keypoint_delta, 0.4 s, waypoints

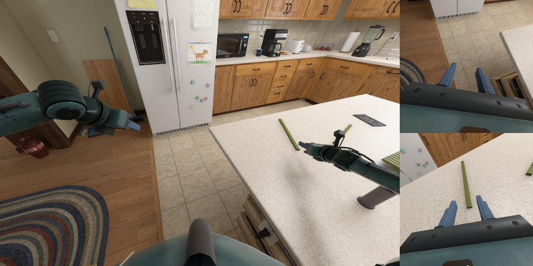R 534 461 481, 13 46 88, 99 0 -14, 45. L -247 277 377, 11 77 63, 98 0 -17, 45. Base. Head 0 39. Camera 536, 0 63 78, 100 0 0

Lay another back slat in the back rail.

R503510517506500498492500500 L500500500 B500500500
